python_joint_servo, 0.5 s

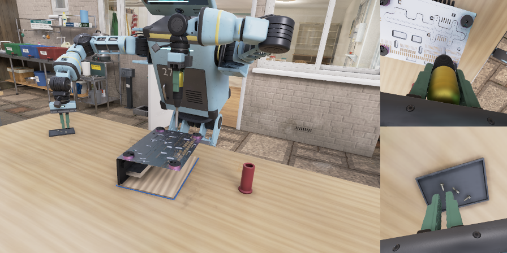R joints 114 74 -126 100 -96 57 -25, 409 -474 34, 1 0 -100, 80 -61 0, 9. L joints 129 41 -91 122 -74 91 3, 385 146 308, 1 0 -100, -98 -19 -1, 36. Torso joints 447. Base. Camera 1147 572 480, -84 -41 -35, -45 89 5
right.servo_j([1.997, 1.294, -2.192, 1.746, -1.672, 0.996, -0.442])
right.gripper.move(0.009)
left.servo_j([2.247, 0.710, -1.594, 2.135, -1.294, 1.593, 0.045])
left.gripper.move(0.036)
torso.move(0.447)
base.move(0.000, 0.000, 0.000)

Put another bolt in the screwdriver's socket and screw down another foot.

right.servo_j([1.983, 1.278, -2.190, 1.727, -1.659, 0.991, -0.408])
right.gripper.move(0.010)
left.servo_j([2.248, 0.710, -1.593, 2.134, -1.292, 1.594, 0.045])
left.gripper.move(0.000)
